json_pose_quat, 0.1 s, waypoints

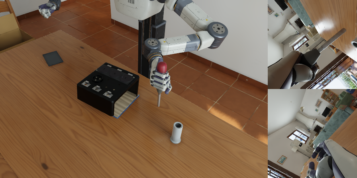R 442 -332 1069, 15 97 17, 99 -15 0, 3, tips 17 34 107, 18 60 108, 7 43 74, -10 40 66, -21 39 59. L 496 591 1038, 0 100 -9, -99 1 15, 0, tips 37 -65 102, 20 -35 72, 5 -33 72, -8 -28 68, -21 -28 65. Base. Camera 1078 919 1611, -55 -50 -66, -67 74 0
{"right": {"position": [0.442, -0.332, 1.069], "rotation": [0.496, -0.490, -0.420, -0.581], "gripper": 0.003, "thumb": [0.017, 0.034, 0.107], "index": [0.018, 0.060, 0.108], "middle": [0.007, 0.043, 0.074], "ring": [-0.010, 0.040, 0.066], "little": [-0.021, 0.039, 0.059]}, "left": {"position": [0.496, 0.591, 1.038], "rotation": [0.440, -0.481, 0.558, 0.514], "gripper": 0.000, "thumb": [0.037, -0.065, 0.102], "index": [0.020, -0.035, 0.072], "middle": [0.005, -0.033, 0.072], "ring": [-0.008, -0.028, 0.068], "little": [-0.021, -0.028, 0.065]}, "base": [0.000, 0.000, 0.000]}

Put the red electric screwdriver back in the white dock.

{"right": {"position": [0.441, -0.332, 1.069], "rotation": [0.497, -0.489, -0.420, -0.581], "thumb": [0.017, 0.033, 0.107], "middle": [0.006, 0.043, 0.073], "ring": [-0.010, 0.041, 0.066], "little": [-0.022, 0.039, 0.059]}, "left": {"position": [0.495, 0.604, 1.037], "rotation": [0.438, -0.483, 0.560, 0.512], "thumb": [0.034, -0.072, 0.098], "index": [0.021, -0.042, 0.053], "middle": [0.005, -0.044, 0.057], "ring": [-0.010, -0.044, 0.055], "little": [-0.022, -0.041, 0.045]}, "base": [0.000, 0.001, 0.000]}
